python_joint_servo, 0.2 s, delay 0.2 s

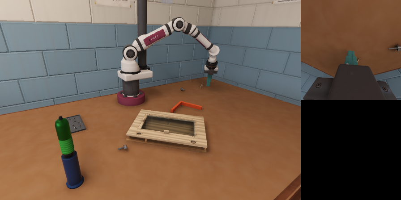R joints -69 55 71 5 55 87, 137 528 62, -18 22 -96, -70 -71 -3, 0. Camera 873 -397 426, -78 48 -40, 52 86 2
arm.servo_j([-1.208, 0.961, 1.243, 0.091, 0.955, 1.510])
arm.gripper.move(0.000)

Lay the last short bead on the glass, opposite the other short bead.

arm.servo_j([-1.336, 1.085, 1.086, 0.152, 0.958, 1.612])
